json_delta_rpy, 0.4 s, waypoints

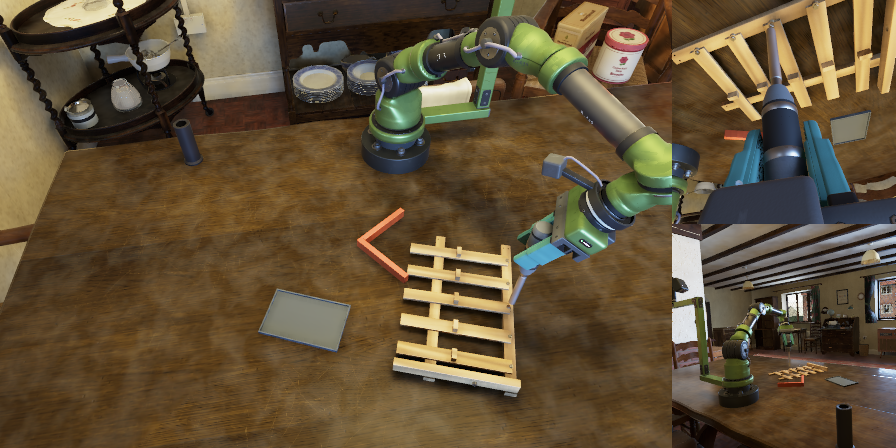R 481 91 941, -25 -43 -87, 87 -50 -1, 34. Camera 884 -242 1508, -66 6 -74, 14 99 -4

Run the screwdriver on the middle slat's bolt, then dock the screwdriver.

{"arm": {"position": {"x": 0.1, "y": -1.2, "z": -4.6}, "rotation": {"roll": 0.1, "pitch": -0.1, "yaw": 0.0}, "grip": 0.00}}
